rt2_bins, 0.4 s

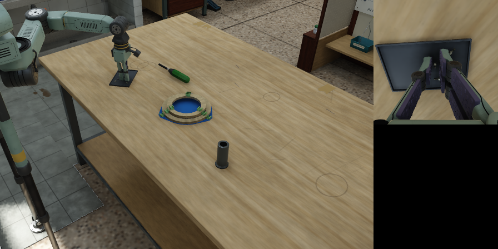R 676 35 25, 0 0 -100, -80 -60 0, 12. Base. Camera -43 -1311 927, 49 61 -62, 78 -63 0

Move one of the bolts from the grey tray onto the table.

0 128 127 125 128 128 128 229 128 128 128
